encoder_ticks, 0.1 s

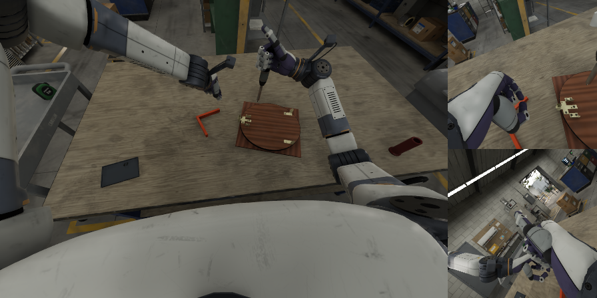R joints 33 34 -13 85 127 -60 15, 583 -165 339, -30 95 10, 94 28 17, 0, tips 68 94 80, 22 35 64, 5 32 59, -12 29 55, -28 36 67. L joints 118 4 -138 94 63 -28 121, 607 -56 178, 0 -34 -94, -100 -1 0, 0, tips 18 -38 106, 19 -57 108, 6 -43 74, -10 -40 66, -21 -39 59. Torso joints 670. Base. Camera 116 -8 605, 49 -6 -87, -13 -99 0
2428,2429,1903,3017,3498,1361,2221,0,68,94,80,22,35,64,5,32,59,-12,29,55,-28,36,67,3395,2098,477,3118,2763,1729,3430,0,18,-38,106,19,-57,108,6,-43,74,-10,-40,66,-21,-39,59,670,0,0,2048

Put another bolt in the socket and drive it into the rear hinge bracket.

2429,2431,1902,3019,3496,1361,2222,0,64,96,80,22,36,61,5,36,56,-11,31,52,-28,37,63,3395,2099,477,3119,2761,1728,3431,0,18,-38,106,18,-57,108,6,-44,74,-10,-40,66,-21,-39,60,671,0,-58,2047
